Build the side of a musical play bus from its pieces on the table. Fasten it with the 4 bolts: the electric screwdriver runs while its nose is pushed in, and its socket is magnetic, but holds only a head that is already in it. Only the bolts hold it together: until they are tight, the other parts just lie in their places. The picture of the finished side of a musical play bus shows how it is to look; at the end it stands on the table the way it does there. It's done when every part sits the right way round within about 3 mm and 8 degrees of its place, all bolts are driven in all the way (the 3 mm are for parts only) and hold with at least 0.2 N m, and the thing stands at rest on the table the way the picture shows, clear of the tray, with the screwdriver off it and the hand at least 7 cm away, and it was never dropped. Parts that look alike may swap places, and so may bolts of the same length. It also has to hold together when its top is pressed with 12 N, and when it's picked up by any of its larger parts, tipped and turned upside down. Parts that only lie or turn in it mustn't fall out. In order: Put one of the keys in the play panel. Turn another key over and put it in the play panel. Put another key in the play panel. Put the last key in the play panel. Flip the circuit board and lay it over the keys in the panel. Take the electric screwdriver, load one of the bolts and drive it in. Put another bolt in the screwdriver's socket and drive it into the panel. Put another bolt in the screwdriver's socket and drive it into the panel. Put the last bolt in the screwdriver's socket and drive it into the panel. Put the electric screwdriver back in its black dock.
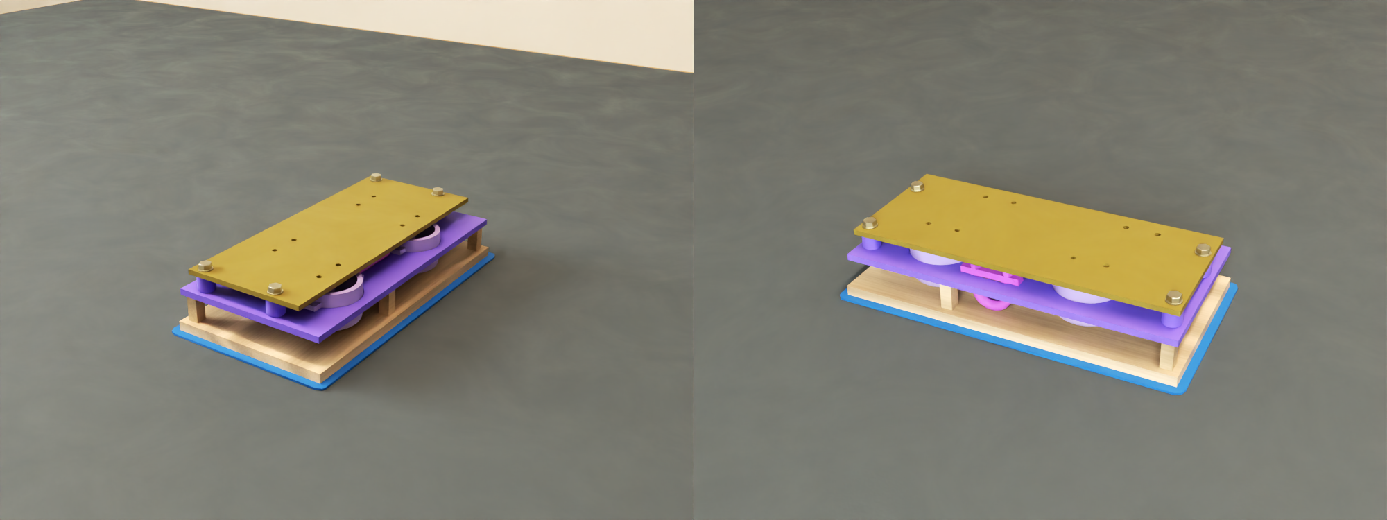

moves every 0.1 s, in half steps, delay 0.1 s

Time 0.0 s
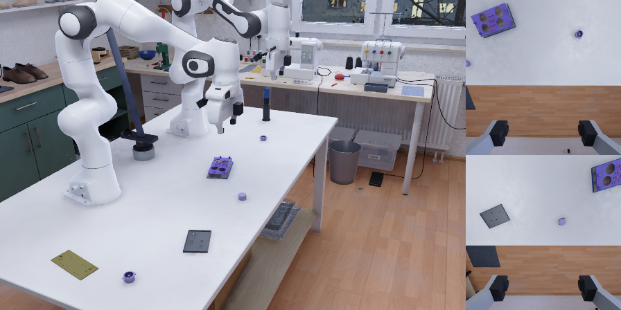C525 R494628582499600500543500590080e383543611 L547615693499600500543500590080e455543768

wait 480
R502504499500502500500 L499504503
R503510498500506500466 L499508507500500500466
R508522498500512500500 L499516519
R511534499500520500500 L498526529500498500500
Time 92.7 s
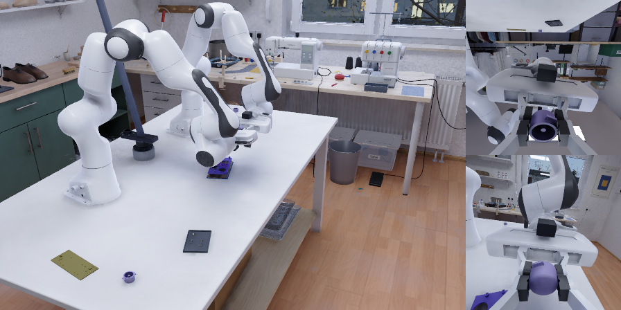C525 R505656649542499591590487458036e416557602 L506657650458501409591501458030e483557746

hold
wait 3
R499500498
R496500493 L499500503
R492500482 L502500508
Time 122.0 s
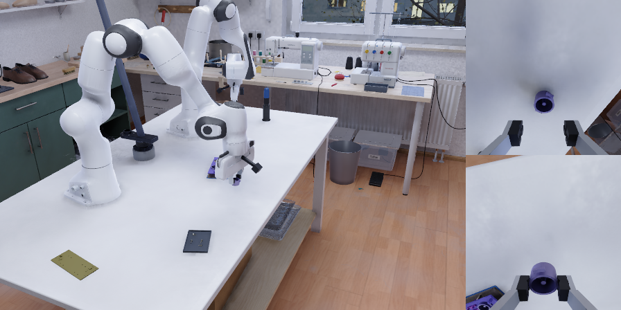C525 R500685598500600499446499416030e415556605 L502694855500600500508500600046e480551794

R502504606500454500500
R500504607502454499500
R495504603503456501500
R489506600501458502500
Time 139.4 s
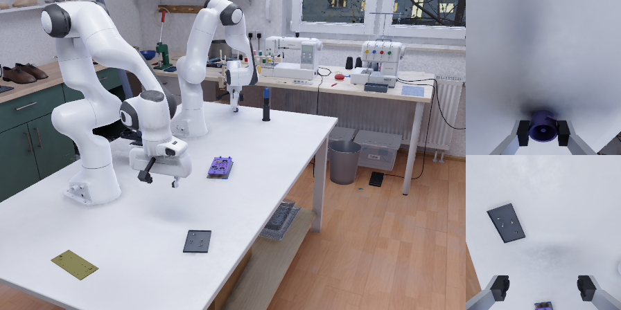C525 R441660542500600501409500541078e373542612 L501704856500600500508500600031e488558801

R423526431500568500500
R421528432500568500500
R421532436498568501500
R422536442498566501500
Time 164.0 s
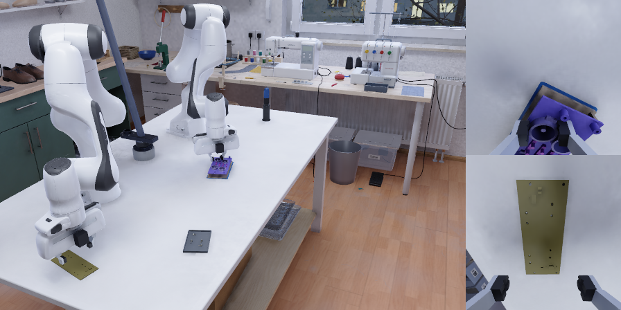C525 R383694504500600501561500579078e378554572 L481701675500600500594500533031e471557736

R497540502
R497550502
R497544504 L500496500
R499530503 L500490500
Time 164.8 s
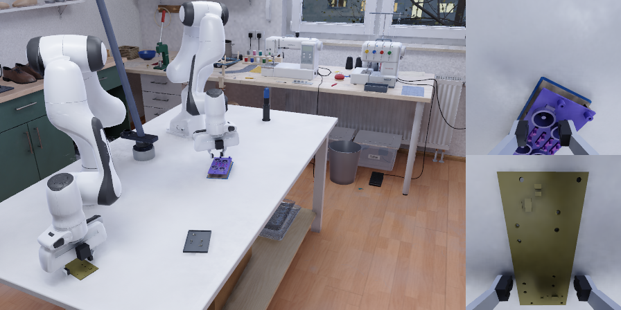C525 R382706504500600501561499579070e380560562 L481696675500600500594500533034e470554739

L500472500
L500482500
R500502500 L500492500
L500496500
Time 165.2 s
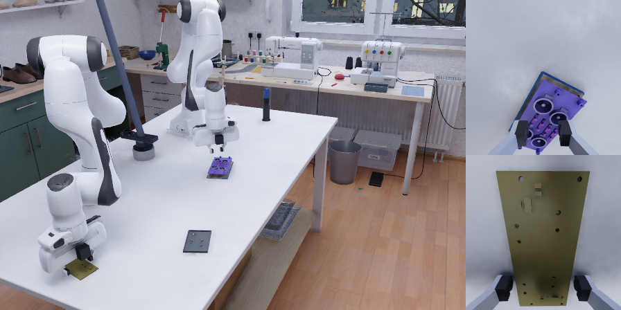C525 R382706504500600501561499579070e380561562 L481691675500600500594500533034e467551744

R500502500
hold
R500502500
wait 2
R500502500500500500482
hold
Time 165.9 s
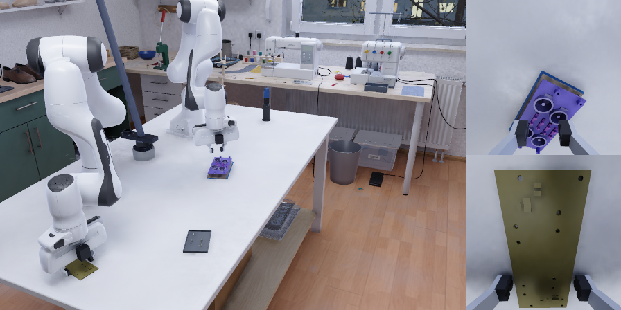C525 R382707504500600501561500579069e380561562 L481691675500600500594500533034e466551744

hold
hold
hold
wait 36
R500500500 L500498500500498500500
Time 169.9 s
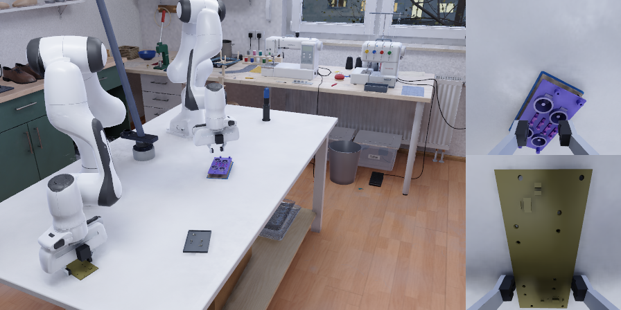C525 R382707504500600500561500579062e380561562 L481691675500600500594500533034e466551744

R500496500 L502492499498494501500
R500492500 L503482498497488504540
R499482498 L505466497492480507540
R500470500 L509450495490470510540
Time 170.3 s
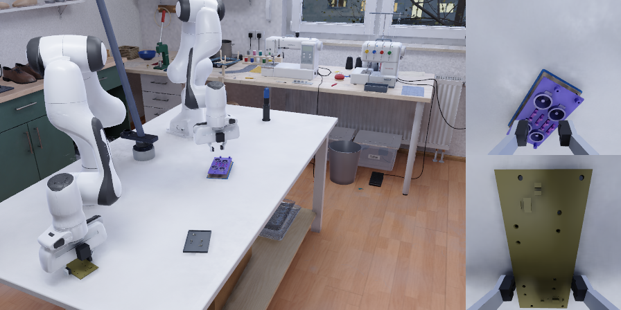C525 R382706504500600501561499579062e380561562 L481688674498600498592503539040e465550745

R509456504502500499500 L512434493487460514531
R518448508503498498500 L514424492485452518500
R527442512507496496500 L515414490481446520500
R534438516511494496500 L517410489483440523500
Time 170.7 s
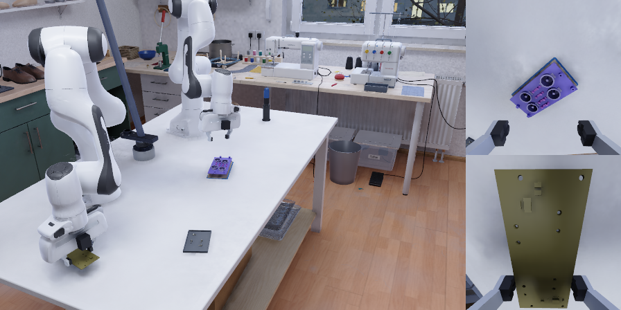C525 R385697506501600502560498580062e379555569 L484674673490598485575517564078e456545755

R547430522515492494500 L517412490483438528500
R559424529517492490500 L520420491484440529500
R569420533519490489500 L520428491486442533500
R572420535519490489500 L519436489488442536500
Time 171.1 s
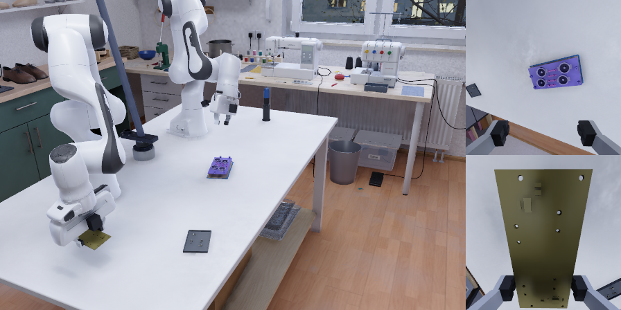C525 R395682511506599513555486582062e377548582 L487656671482592466534538586078e443543765

R573422537521490488500 L520444491487444539500
R574424539521490488500 L520450491488448541500
R574432543521490488500 L521456493491452542500
R576438547520490487500 L519464494492454543500
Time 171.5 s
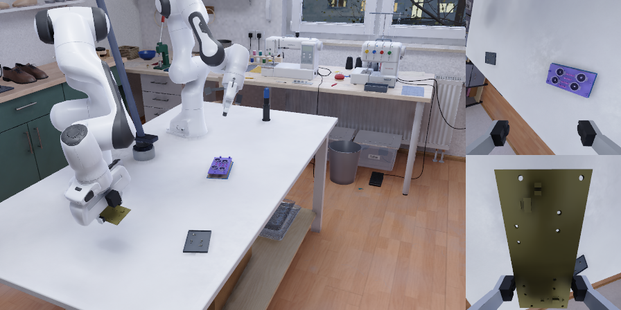C525 R410666519513596527548471583062e376544594 L491645669474582449485548586078e439542770

R576446550520490487500 L519470494492454548500
R576450550519490485500 L520472491493456550500
R579452552519490485500 L520478491494458551500
R582452553519490485500 L521484493494460556500
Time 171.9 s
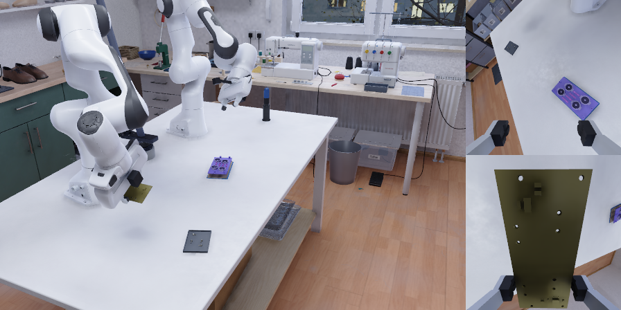C525 R426655529519590540538456581062e376543600 L495638667467569436442539572078e440542771

R583454559521490484500 L522490495495462557500
R583458564521490484500 L522496495497464557500
R581462567520492482500 L519502494497468557500
R583466571520492482500 L521508493498472558500
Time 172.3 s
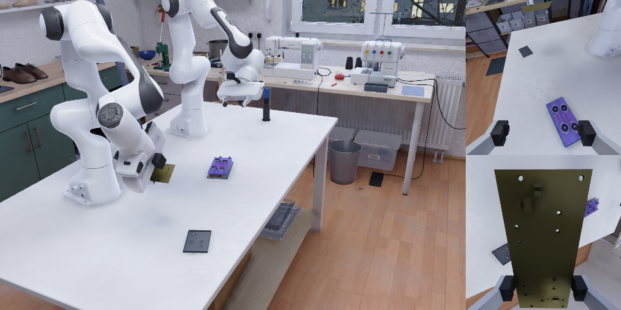C525 R443645542524581553527442576062e377543603 L500637666461552424414510550078e445542770

R581472576520492482500 L522512495499474560500
R580476579520492482500 L523520496498476563500
R580478582519492480500 L523528496499480564500
R578480583519492480500 L522536495500482566500
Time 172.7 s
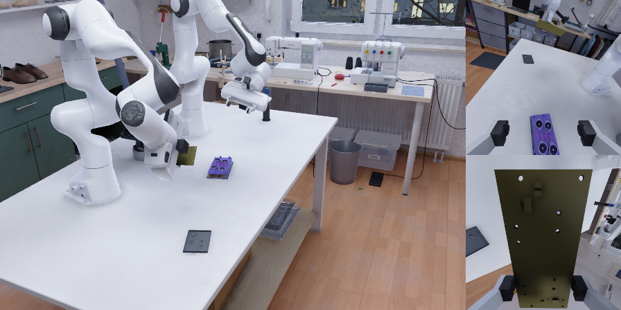C525 R459639558530570565515429569062e378543604 L505640665458533416411469533078e455543765

R574484585519494480500 L524542494500484566500
R570488585519494480500 L522548495500488566500
R564494583518496483500 L519548489499490560500
R561500585518496483500 L512544484500492553500
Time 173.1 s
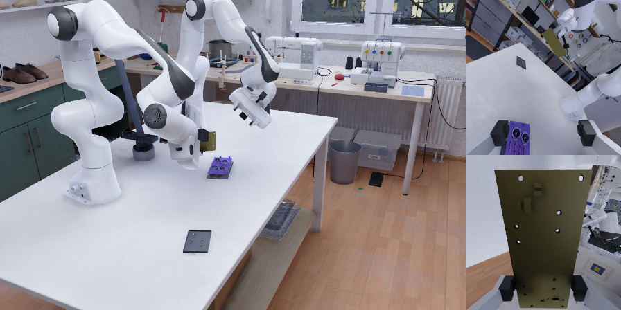C525 R474636575535556575501420560062e381543605 L509649663455513411433430524078e472548758

R560502588519496480500 L504534477499494539500
R560504592518496479500 L499524473499496528500
R559506593518496479500 L493512472500498516500
R556512597517496481500 L490506474500498509500
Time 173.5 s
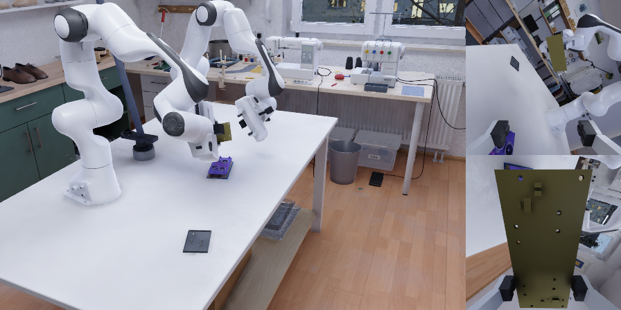C525 R487637594538542582488414549062e385544604 L510655658457500410453414522078e483555752

R551518595517498481500 L490502478
R549524596519500480500 L492502486
R545530594519500480500 L496500493
R541536594517500481500
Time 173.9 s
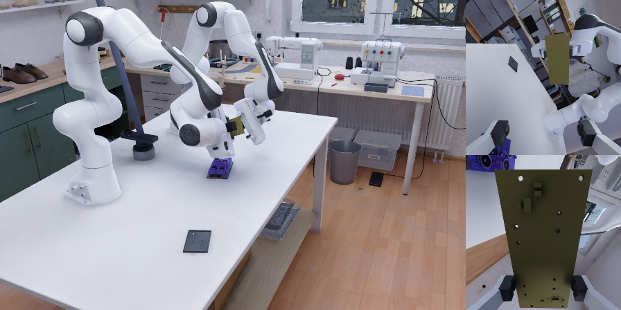C525 R497640614541525588474411538062e393546602 L508656654457499410455413522078e485556750

R537536592515500482500e553526473
R532536587515500482500
R531534581514500483500
R529530578513500486500
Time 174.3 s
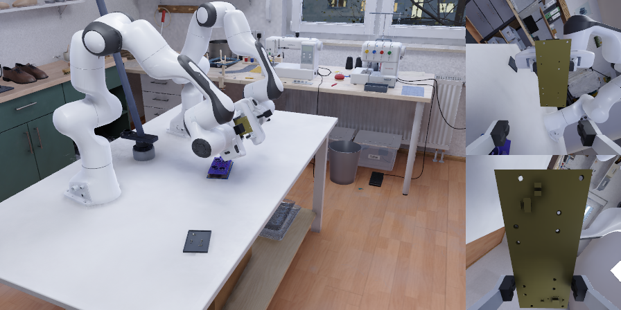C525 R505647632542510590462412527062e404551597 L508656654458500409455413521078e484556749

R525524566510500490500
R521518550506502494500
R513512532503502496500
R508506518
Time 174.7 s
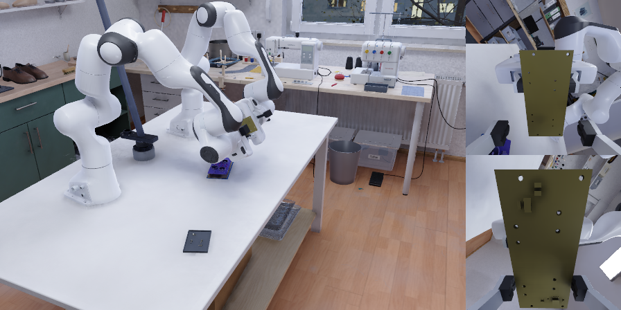C525 R510652645542501591456413522062e413557594 L508656654458500409455413521078e484556749

R504504507
hold
hold
hold
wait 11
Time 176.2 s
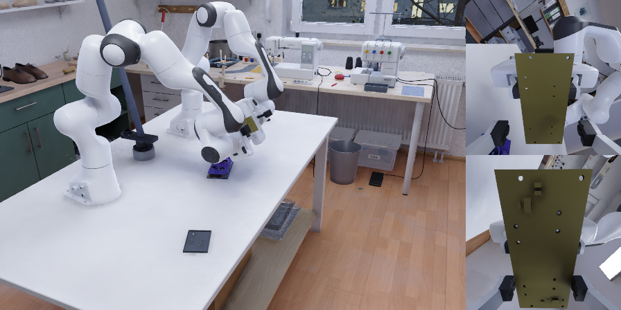C525 R510652647543501590455413522062e414558594 L508656654458500409455413521078e484556750

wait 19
L499500498
L496500493
L493500488
L489500481
L487500477502500499500
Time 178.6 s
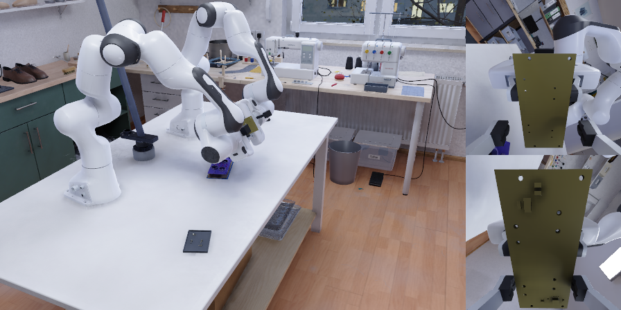C525 R510652647543501590455413522062e414558594 L507656652458500409455413521078e484556749

L487500480
L491500484
L494500490
hold
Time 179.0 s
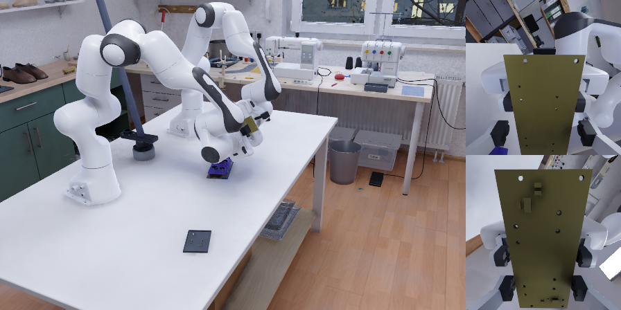C525 R510652647543501590455413522062e414558594 L505656648457500409455413521078e484557748

L499500498
L500500500500500500474
hold
hold
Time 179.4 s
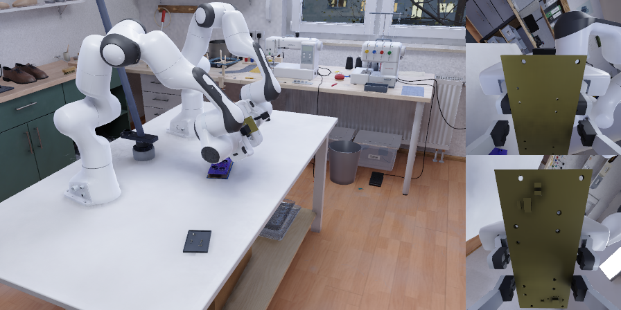C525 R510652647543501590455413522062e414558594 L505656648457500410455413521072e484557747

L500500500
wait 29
R500500500500500500515
hold
hold
hold
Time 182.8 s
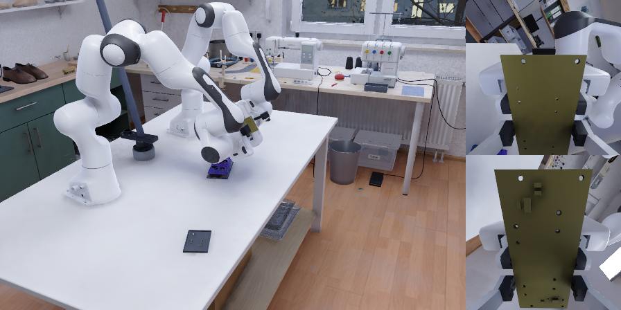C525 R510652647543501590455413522067e414558594 L505656648457500410455413521063e484557747

hold
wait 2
R497500495 L501500502
R494500490 L503500505
R489500476 L504500511499500498500
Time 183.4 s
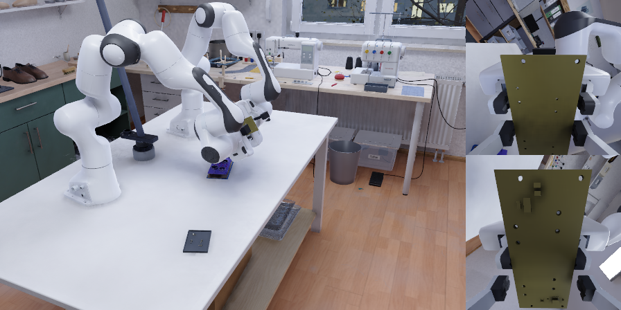C525 R510652646543501590455413522077e414558594 L505656648457500410455413521063e484557747

R485500465498500501460 L506500515500500496500
R483504445492500502460 L504502516499502487500
R485508431485498502460 L503504517498504476500
R487512415476498502460 L499508514498506463500
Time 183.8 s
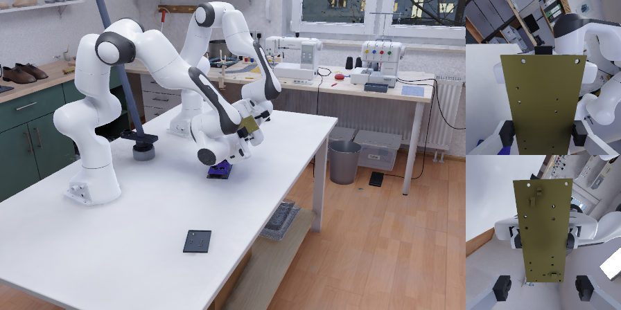C525 R507653639543503590456413524066e412556593 L506656651457502410451415521063e483556748

R488514408470496503460 L495510512496508452500
R491518402462496505471 L490512508496510443500
R493524396456496506500 L487514505496512436500
R492528399454494507500 L485514502496512436500
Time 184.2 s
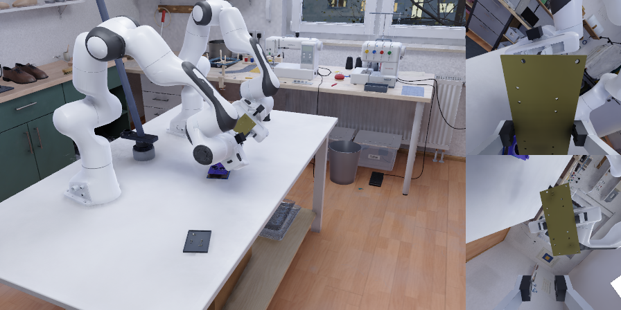C525 R505656620541523588457419541018e407554593 L505658653455514412427437527063e480554750

R489530398454494507500 L486514503496514436500
R485534399452492508500 L486516503497518437500
R481536396451492507500 L486516503496522436500
R476540399452490508500 L484516504496526436500
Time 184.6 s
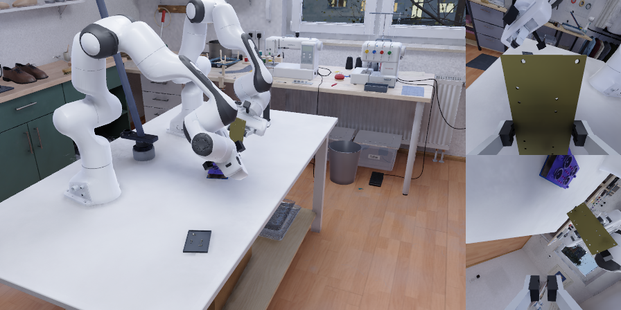C525 R502662598535553577459435563008e405553592 L502661654457532416410479538063e474551750

R472542399453490510500 L484518504499528436500
R468544401454488512500 L486518503500530438500
R463546404456488511500 L487518505498532439500
R460548408456488511500 L487518505499534441500
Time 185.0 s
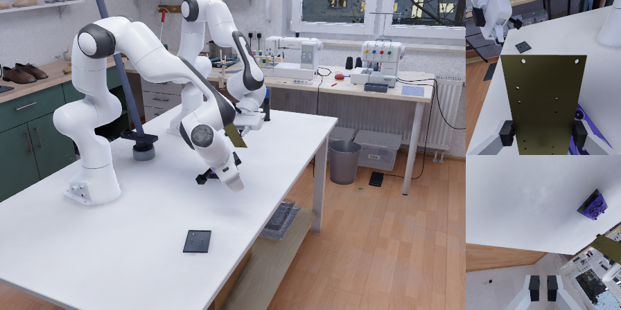C525 R496671577526577558457456578008e405553591 L499665655460550423420521556063e469549750

R458548411457488513500 L486520503500538443500
R457550414458488514500 L486520503501542444500
R453552416458486514500 L487520505502544446500
R452554421460486515500 L487520505503544448500
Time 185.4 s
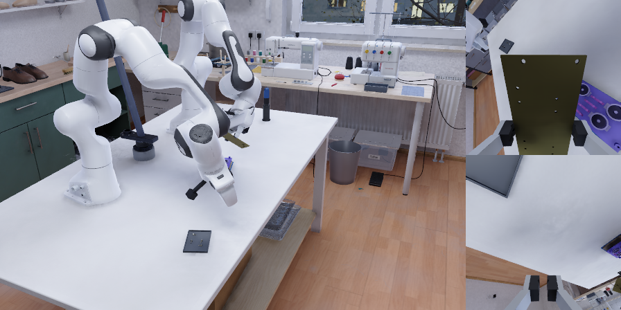C525 R487681558515593534452477585008e406555589 L496669656464566434455550574063e466549749

R450550427462488514500 L486520503503546448500
R457544439467490511500 L487522505505548451500
R467536452474492510500 L485522506506552453500
R478526469482494508500 L486524508506554458500
